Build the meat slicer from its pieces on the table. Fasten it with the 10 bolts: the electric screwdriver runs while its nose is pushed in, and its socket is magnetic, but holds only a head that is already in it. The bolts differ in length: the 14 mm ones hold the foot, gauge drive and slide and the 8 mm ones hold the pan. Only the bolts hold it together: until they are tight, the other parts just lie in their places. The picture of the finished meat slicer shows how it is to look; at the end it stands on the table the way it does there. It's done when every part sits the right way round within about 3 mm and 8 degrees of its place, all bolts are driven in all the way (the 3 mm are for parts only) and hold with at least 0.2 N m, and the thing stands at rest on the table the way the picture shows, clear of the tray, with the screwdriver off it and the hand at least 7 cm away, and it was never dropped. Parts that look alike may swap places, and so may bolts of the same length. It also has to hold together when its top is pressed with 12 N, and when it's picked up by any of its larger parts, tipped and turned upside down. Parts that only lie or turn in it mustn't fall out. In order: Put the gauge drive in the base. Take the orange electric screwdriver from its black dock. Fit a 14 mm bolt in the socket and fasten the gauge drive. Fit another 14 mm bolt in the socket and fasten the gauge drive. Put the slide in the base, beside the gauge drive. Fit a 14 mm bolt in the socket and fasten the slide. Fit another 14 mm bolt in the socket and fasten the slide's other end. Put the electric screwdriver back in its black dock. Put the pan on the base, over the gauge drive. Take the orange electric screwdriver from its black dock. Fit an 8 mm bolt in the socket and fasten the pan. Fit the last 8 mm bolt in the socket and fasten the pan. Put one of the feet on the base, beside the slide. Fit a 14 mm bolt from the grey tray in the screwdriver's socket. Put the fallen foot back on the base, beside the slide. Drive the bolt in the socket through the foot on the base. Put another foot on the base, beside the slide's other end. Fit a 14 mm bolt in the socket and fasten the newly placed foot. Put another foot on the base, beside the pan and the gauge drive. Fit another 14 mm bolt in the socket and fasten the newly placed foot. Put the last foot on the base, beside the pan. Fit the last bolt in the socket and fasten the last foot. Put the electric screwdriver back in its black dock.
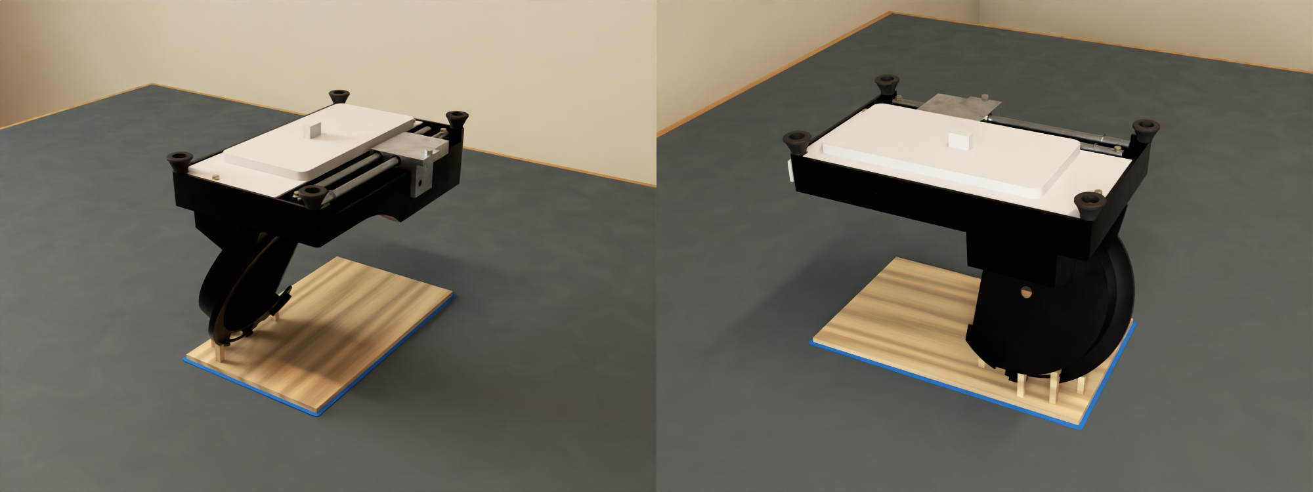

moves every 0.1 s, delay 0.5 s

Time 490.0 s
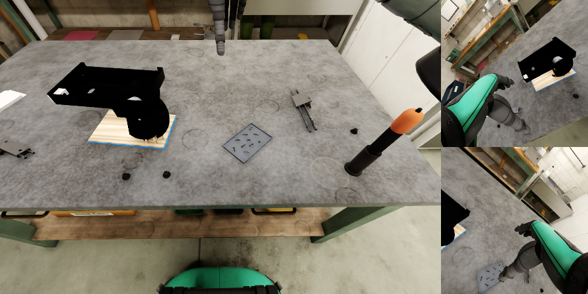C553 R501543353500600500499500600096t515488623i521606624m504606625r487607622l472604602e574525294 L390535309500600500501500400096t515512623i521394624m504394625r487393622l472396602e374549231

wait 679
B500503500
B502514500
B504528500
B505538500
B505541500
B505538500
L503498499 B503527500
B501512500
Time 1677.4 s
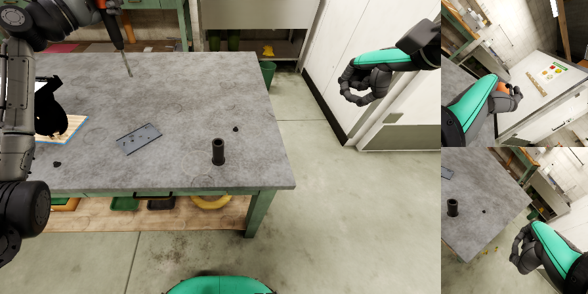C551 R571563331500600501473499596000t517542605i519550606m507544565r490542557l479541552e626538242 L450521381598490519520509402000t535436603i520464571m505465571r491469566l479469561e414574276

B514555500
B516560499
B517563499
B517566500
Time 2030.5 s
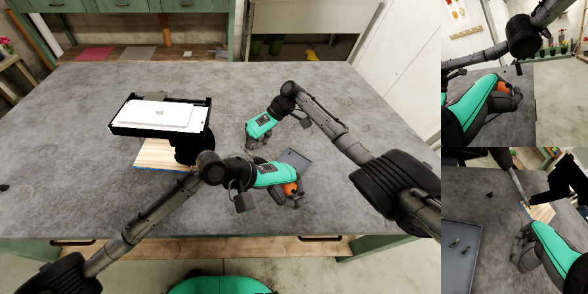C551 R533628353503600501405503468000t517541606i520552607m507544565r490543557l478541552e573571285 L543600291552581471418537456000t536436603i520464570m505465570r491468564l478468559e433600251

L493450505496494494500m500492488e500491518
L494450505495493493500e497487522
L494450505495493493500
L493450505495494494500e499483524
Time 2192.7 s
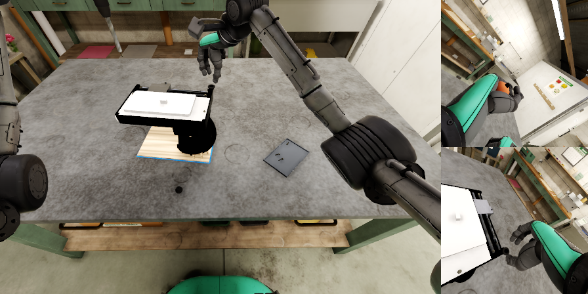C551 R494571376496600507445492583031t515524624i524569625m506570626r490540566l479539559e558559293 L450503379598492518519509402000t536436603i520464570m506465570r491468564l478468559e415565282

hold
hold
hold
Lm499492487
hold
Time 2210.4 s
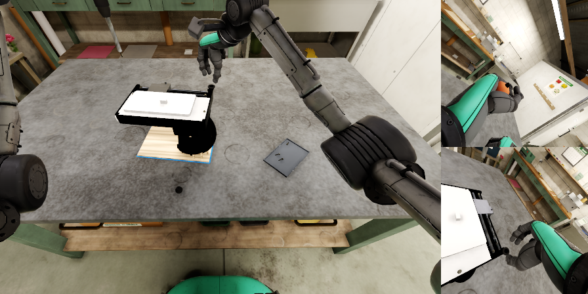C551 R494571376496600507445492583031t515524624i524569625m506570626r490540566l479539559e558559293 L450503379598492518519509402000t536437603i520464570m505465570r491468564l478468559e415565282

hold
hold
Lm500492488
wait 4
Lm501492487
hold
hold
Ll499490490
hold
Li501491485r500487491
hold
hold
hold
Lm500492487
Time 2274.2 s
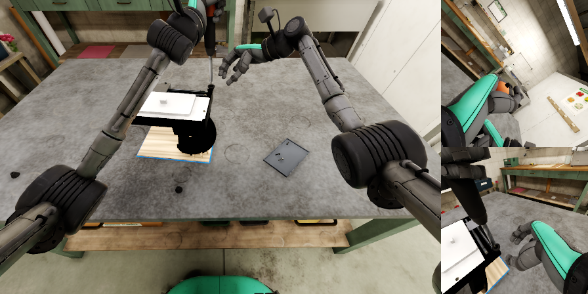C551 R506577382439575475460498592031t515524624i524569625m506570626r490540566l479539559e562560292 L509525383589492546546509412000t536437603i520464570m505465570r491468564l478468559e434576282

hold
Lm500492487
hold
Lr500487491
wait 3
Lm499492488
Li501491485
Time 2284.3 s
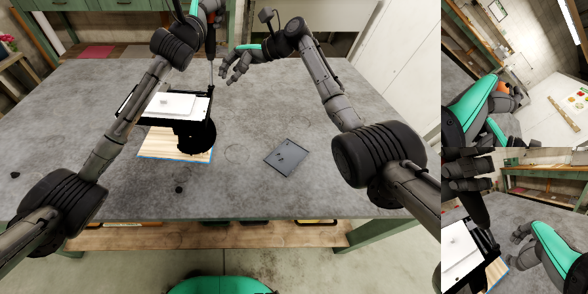C551 R506577383439575475460498592031t515524624i524569625m506570626r490540566l479539559e562560292 L509528383589492546546509412000t536437603i520464570m505465570r491468564l478468559e434578281

L501501499
L500501500m500492488l500490490
hold
hold
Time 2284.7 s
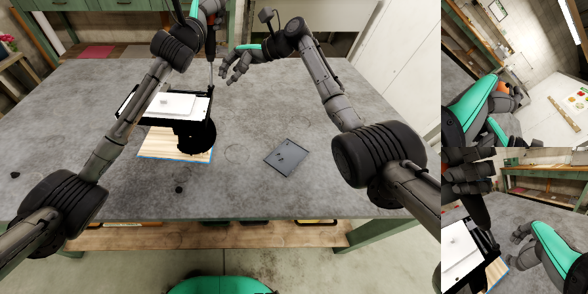C551 R506577383439575475460498592031t515524624i524569625m506570626r490540566l479539559e562560292 L509529383589492546546509412000t536436603i519464570m505465570r491468564l478468559e434578281

hold
Li502491485
R500499500
Lm501492487
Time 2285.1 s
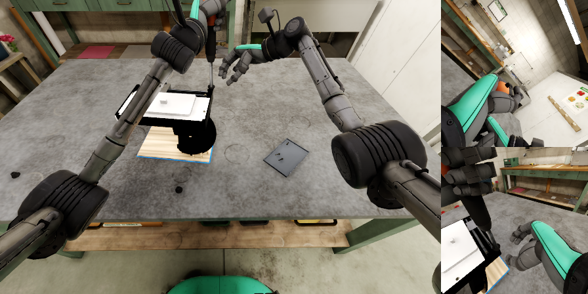C551 R506577383439575475460498592031t515524624i524569625m506570626r490540566l479539559e562560293 L509530383589492546546509412000t536436603i519464570m505465570r491468564l478468559e434578281

hold
hold
hold
hold
Lm500492487
hold
hold
hold
hold
Lm499492487
Ll500490489
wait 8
Lm500492487
L500499500
L500497500
L500497498
L499496497l500490490
L499497497
hold
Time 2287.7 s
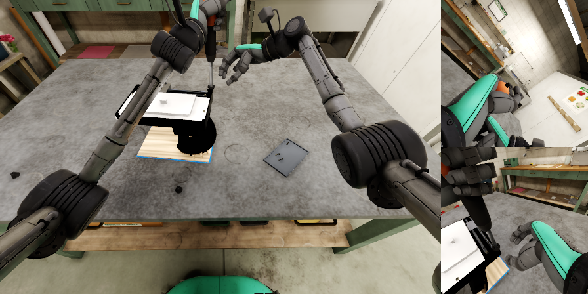C551 R506577383439575475460498592031t515524624i524569625m506570626r490540566l479539559e562560293 L509530384589493546546509412000t536436603i520464570m505465570r491468564l478468559e434578281

hold
hold
hold
L500500499
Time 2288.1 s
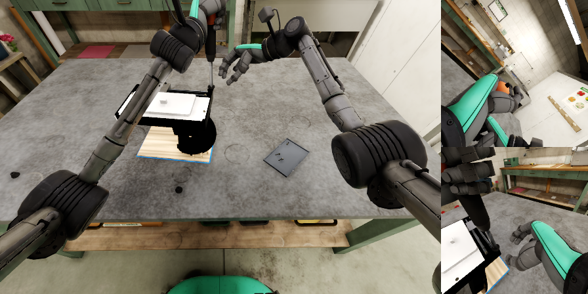C551 R506577382439575475460498592031t515524624i524569625m506570626r490540566l479539559e562560292 L509529383589492546546509412000t536436603i520464570m505465570r491468564l478468559e434578280

L500501499
L500502499
hold
hold
Lm501492488
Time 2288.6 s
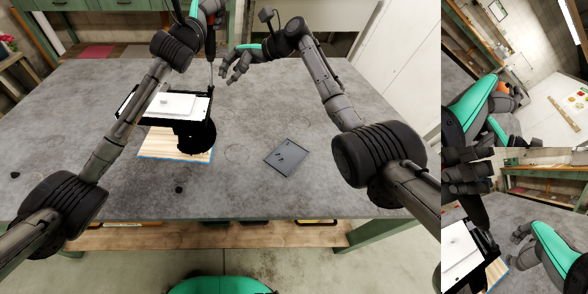C551 R506577383439575475460498592031t515524624i524569625m506570626r490540566l479539559e562560292 L509529383589492546546509412000t536436603i520464570m505465570r491468564l478468559e434578280

L500500500
hold
hold
hold
Lm500492487
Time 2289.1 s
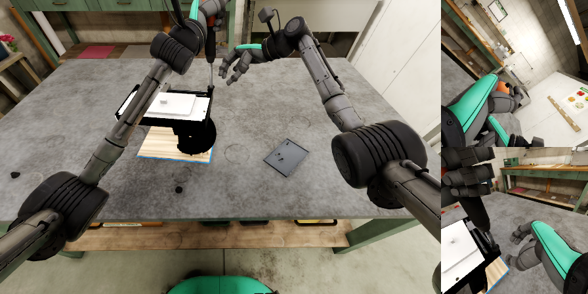C551 R506577383439575475460498592031t515524624i524569625m506570626r490540566l479539559e562560292 L509530383589492546546509412000t536436603i520464570m506465570r491468564l478468559e434579280

hold
Ll499490490
hold
hold
hold
Lm499492487
hold
Ll500490490
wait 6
Lm500492487
hold
Li501491485
hold
L500501500
L500503500
L500504500
L500504500
L500504500
L499505500
hold
L499505501
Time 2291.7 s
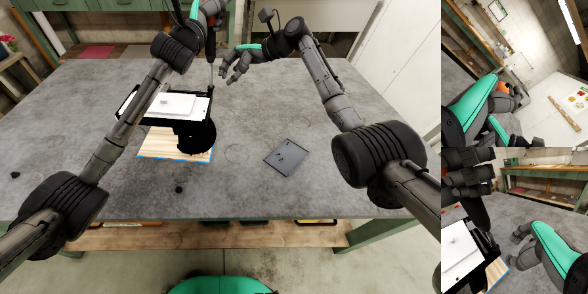C551 R506577383439575475460498592031t515524624i524569625m506570626r490540566l479539559e562560293 L509530383589492546546509412000t536436603i520464570m505465570r491468564l478468559e434579280

hold
L499505501i502491485
hold
L499505501
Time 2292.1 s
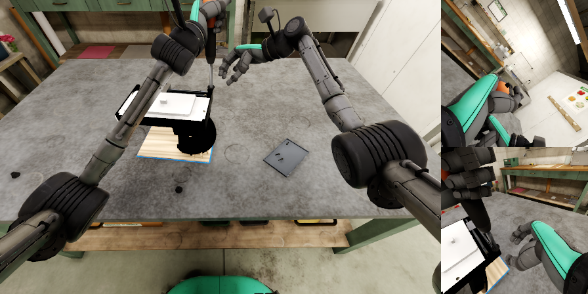C551 R506577383439575475460498592031t515524624i524569625m506570626r490540566l479539559e562560293 L509531383589493546546509412000t536436603i520464570m505465570r491468564l478468559e434579280

L499505501m500492487
L499506501l499490489
hold
hold
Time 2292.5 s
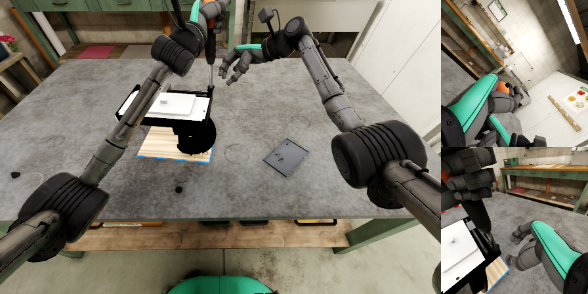C551 R506577383439575475460498592031t515524624i524569625m506570626r490540566l479539559e562560293 L509531383589493546546510412000t536436603i520464570m505465570r491468564l478468559e434579280

hold
L499506501l500490489
hold
hold
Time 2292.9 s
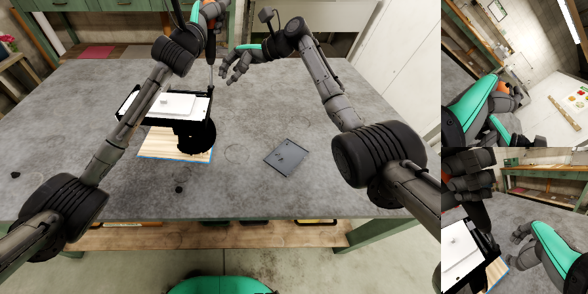C551 R506577383439575475460498592031t515524624i524569625m506570626r490540566l479539559e562560293 L509531383589493546546510412000t536436603i520464570m506465570r491468564l478468559e434579280

hold
hold
Li501491485
L499506501r500488490
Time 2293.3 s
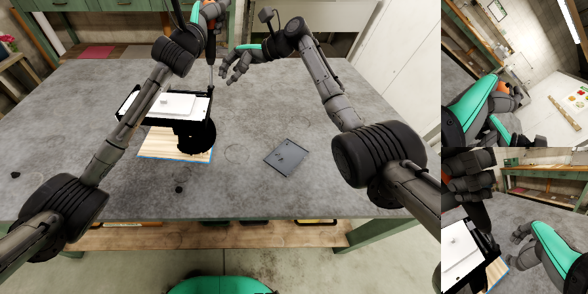C551 R506577383439575475460498592031t515524624i524569625m506570626r490540566l479539559e562560293 L509531383589493545546510412000t536436603i520464570m506465570r491468564l478468559e434579280

hold
hold
hold
hold
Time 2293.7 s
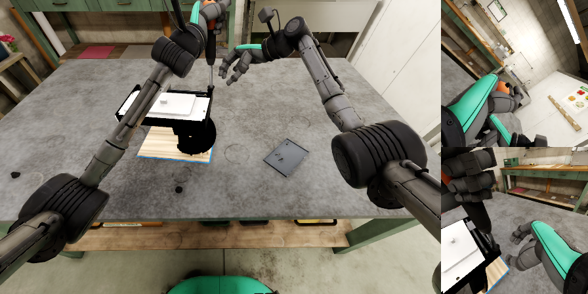C551 R506577383439575475460498592031t515524624i524569625m506570626r490540566l479539559e562560293 L509532383589493545546510412000t536436603i520464570m506465570r491468564l478468559e434579280

hold
L499506501r499487491l500491490
hold
hold
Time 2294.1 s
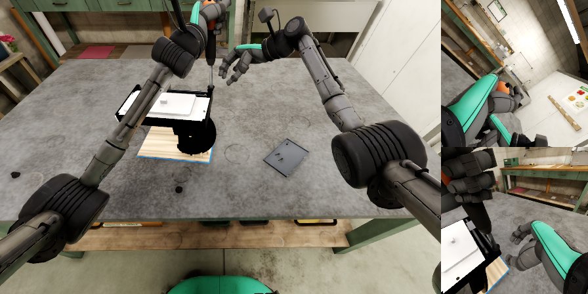C551 R506577383439575475460498592031t515524624i524569625m506570626r490540566l479539559e562560293 L509532383589493545546510412000t536436603i520464570m506465570r491468563l478468559e434580280

hold
L499506502
hold
Lm500492488
